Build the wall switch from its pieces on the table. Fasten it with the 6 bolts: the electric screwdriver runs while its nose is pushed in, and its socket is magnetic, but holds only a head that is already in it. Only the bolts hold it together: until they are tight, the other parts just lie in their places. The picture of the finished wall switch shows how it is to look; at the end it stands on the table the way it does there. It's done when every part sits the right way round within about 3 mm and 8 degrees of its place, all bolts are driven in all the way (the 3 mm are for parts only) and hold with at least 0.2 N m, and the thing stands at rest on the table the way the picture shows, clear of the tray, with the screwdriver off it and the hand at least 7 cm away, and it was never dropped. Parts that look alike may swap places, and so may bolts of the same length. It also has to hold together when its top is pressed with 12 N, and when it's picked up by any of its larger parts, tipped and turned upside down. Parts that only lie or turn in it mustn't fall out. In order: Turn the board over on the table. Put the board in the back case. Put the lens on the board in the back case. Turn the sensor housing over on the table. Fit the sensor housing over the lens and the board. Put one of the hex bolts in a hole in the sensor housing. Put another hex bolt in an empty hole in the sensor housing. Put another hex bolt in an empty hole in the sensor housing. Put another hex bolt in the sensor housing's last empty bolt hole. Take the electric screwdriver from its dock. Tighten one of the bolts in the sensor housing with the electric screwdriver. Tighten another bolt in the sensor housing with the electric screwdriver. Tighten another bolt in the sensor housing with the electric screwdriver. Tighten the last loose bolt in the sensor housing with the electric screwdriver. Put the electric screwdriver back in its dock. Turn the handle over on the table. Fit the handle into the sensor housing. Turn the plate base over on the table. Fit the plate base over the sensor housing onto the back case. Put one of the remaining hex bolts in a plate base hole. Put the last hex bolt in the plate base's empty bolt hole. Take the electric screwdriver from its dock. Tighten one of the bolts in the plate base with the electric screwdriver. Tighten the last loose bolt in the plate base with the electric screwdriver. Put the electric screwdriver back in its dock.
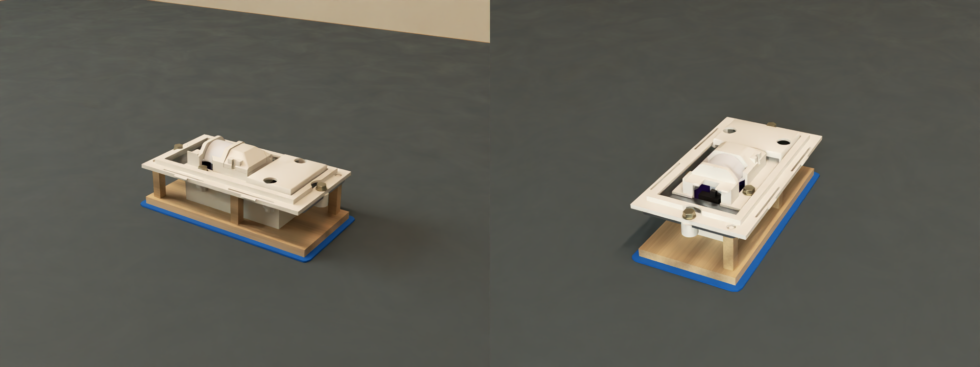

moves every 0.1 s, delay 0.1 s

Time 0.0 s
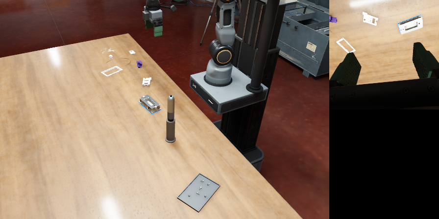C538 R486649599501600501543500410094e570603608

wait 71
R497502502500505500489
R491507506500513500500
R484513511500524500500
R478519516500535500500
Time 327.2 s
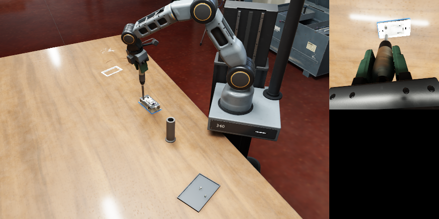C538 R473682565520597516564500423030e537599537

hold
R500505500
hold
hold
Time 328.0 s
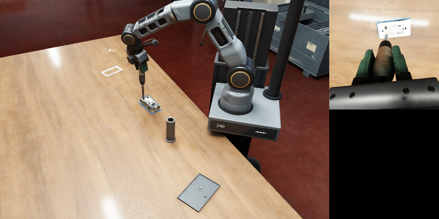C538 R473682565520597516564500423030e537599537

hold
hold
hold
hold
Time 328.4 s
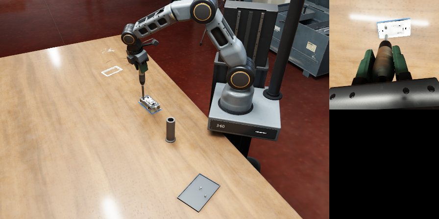C538 R473682565520597516564500423030e537599537

R500504500
R500501500500498500500
R500497500500497500500
R501495500500497500500
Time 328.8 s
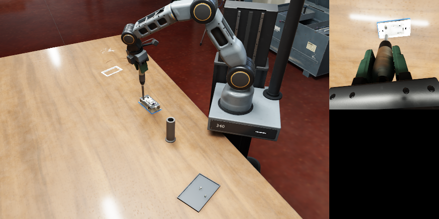C538 R473682565520597517565500424030e537599537

R501494500
R500492500
R500491500
hold
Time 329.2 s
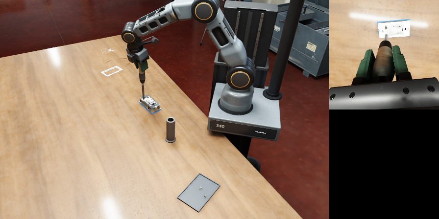C538 R473679565520597517567500425030e539598537

hold
hold
hold
hold
R500499500
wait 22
R501498501
R504493503
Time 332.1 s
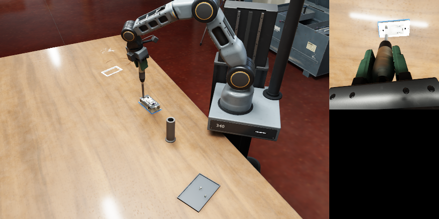C538 R473678565520597517566500425030e539598537

R509490506
R516493511
R518499513
R512506509
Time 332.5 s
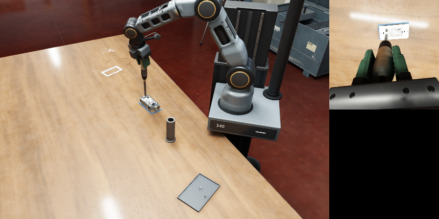C538 R476676567519597517567500425030e542596537

R505509504
R501506501
hold
hold
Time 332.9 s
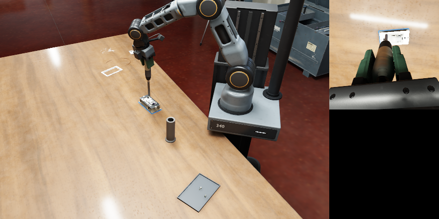C538 R480679570520597517566500425030e543595538

hold
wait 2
R500500500
R500502499
R499504499
